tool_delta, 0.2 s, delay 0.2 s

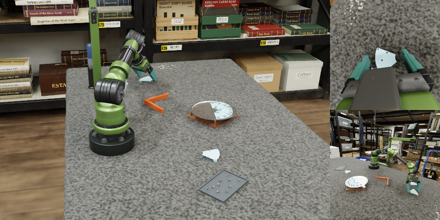R -86 748 1995, 37 81 46, 78 0 -63, 94. Camera 1534, 0 43 90, 100 -1 0

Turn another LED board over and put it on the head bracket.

R497500503500500500499
